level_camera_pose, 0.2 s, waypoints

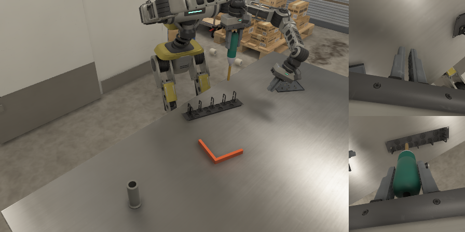R 236 487 1083, 0 100 0, -91 0 -41, 36. L 483 776 1203, -46 89 -3, -89 -46 1, 8. Base. Camera 1590, 0 62 78, 100 0 0
R559622521500600500409500459036 L621694551454589497411454501008 B500500500

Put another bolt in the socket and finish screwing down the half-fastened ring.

R559622521500600500409500459026 L629694555463593498412465467010
